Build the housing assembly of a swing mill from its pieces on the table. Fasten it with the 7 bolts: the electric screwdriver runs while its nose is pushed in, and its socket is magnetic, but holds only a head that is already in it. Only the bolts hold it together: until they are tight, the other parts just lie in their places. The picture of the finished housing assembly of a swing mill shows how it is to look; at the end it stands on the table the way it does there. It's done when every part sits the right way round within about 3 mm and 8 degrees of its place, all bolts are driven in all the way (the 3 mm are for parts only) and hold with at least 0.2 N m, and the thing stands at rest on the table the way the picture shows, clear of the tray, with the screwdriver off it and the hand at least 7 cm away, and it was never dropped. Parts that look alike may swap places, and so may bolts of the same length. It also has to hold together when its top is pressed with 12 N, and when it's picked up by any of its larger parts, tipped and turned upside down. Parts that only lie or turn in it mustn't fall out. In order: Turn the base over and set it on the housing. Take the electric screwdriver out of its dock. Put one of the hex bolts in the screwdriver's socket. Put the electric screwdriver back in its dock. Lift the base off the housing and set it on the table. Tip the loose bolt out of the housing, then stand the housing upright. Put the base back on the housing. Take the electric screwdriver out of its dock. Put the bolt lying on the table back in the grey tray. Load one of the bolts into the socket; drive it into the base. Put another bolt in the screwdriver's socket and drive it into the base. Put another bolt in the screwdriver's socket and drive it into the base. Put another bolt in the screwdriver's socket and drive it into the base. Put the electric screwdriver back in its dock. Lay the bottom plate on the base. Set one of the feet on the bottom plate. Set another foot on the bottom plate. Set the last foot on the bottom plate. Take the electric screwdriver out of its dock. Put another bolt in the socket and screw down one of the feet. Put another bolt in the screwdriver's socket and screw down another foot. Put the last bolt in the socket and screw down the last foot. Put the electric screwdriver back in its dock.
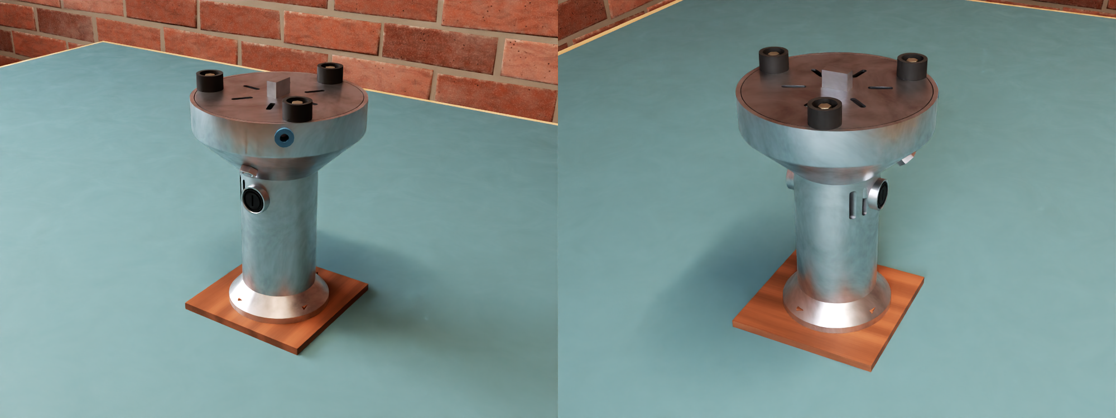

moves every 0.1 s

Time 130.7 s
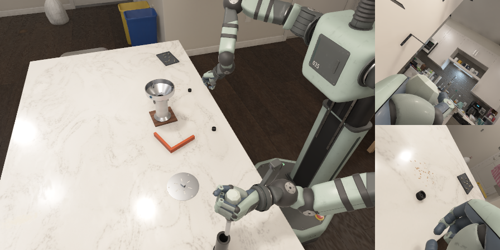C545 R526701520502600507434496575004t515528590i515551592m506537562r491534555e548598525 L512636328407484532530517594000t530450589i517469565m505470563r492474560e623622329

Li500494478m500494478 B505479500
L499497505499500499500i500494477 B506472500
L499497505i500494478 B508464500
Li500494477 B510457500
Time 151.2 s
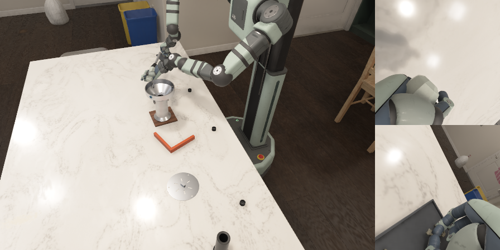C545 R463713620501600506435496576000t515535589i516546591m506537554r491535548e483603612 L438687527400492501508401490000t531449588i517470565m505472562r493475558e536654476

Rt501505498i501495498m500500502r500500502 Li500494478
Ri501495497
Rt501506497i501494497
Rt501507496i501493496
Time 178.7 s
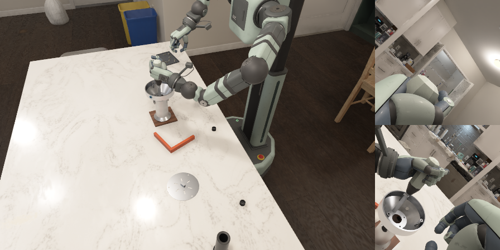C545 R489645507491597477415481452006t514526590i515553592m506537562r491534555e510556578 L465639484466477591591518539000t531449588i517469565m505472562r493476558e556622436

L501504501
L501504501
hold
L501505500
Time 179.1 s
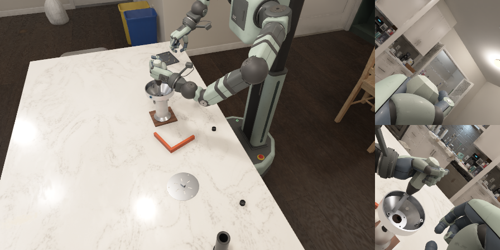C545 R489645507491597477415481452006t514526590i515553592m506537562r491534555e510556578 L465639484466477591591518539000t531449588i517469565m505472562r493476558e556622436

hold
hold
hold
L500505501
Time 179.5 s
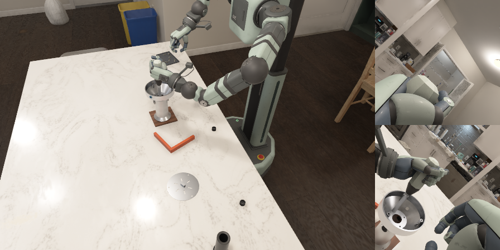C545 R489645507491597477415481452006t514526590i515553592m506537562r491534555e510556578 L465639484466477591591518539000t531449588i517469565m505472562r493476558e556622436

hold
hold
hold
hold
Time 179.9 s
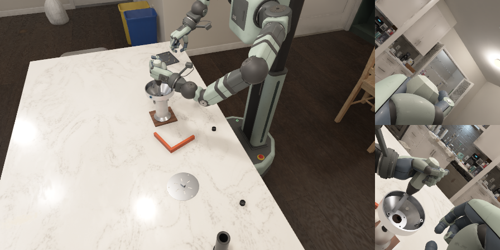C545 R489645507491597477415481452006t514526590i515553592m506537562r491534555e510556578 L465639484466477591591518538000t531449588i517469565m505472562r493476558e556622436

hold
L501504500
hold
Li499494477
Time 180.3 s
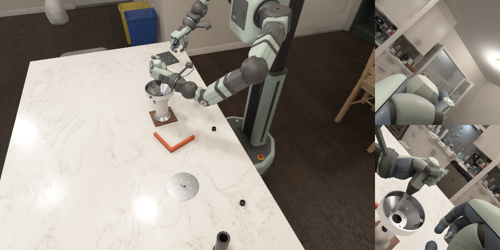C545 R489645507491597477415481452006t514526590i515553592m506537562r491534555e510556578 L465639484466477591591518538000t531449588i517469565m505472562r493476558e556622436

L501505501i500494478
hold
Li500494478
hold
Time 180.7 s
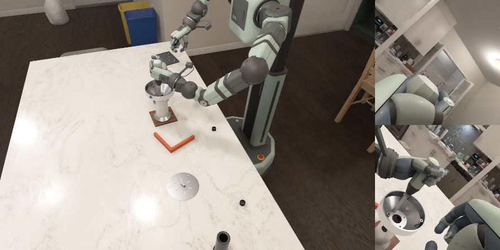C545 R489645507491597477415481452006t514526590i515553592m506537562r491534555e510556578 L465639484466477591591518539000t531449588i516469565m505472562r493476558e556622436

hold
hold
Lt498489493
hold
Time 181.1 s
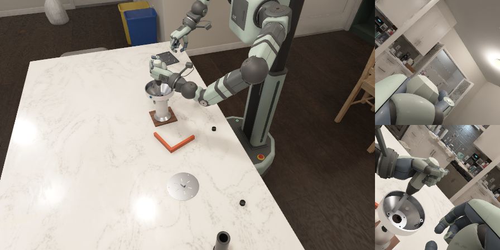C545 R489645507491597477415481452006t514526590i515553592m506537562r491534555e510556578 L465639484466477591591518538000t531449588i516469565m505472562r493476558e556622436

hold
hold
hold
hold
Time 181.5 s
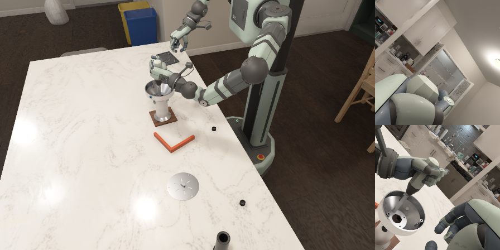C545 R489645507491597477415481452006t514526590i515553592m506537562r491534555e510556578 L465639484466477591591518538000t532449587i516469565m505473562r493476558e556622436

hold
hold
hold
hold
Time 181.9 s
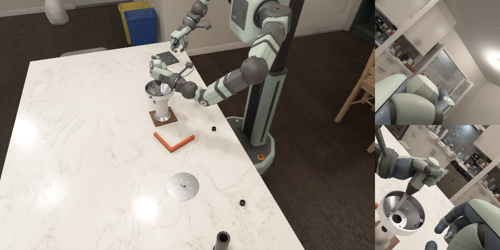C545 R489645507491597477415481452006t514526590i515553592m506537562r491534555e510556578 L465639484466477591591518538000t532449587i516469565m505473562r493476558e556622436

hold
L500505500
hold
hold
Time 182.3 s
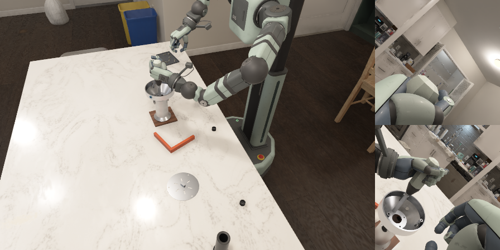C545 R489645507491597477415481452006t514526590i515553592m506537562r491534555e510556578 L465639484466477591591518538000t532449587i516469565m505473562r493476558e556622436

hold
Lt497489494
Le470483514
hold
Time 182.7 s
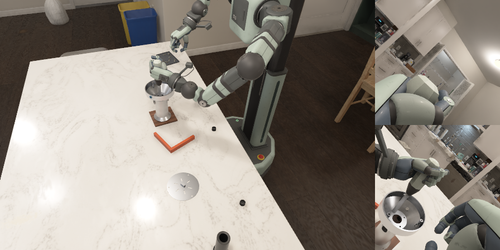C545 R489645507491597477415481452006t514526590i515553592m506537562r491534555e510556578 L465639484466478591591517539000t532449588i516469565m505473562r493476558e552619437

hold
hold
Li501494478
L502504500
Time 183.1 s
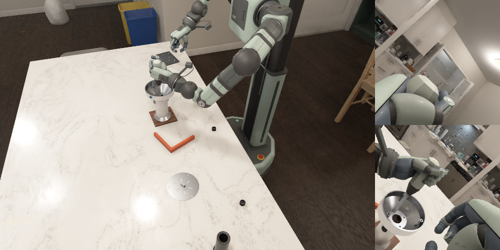C545 R489645507491597477415481452006t514526590i515553592m506537562r491534555e510556578 L464639484466477591591518538000t532449588i517469565m505473562r493476558e549616439

hold
L501505501i500494477m500491482
Li500494478
hold
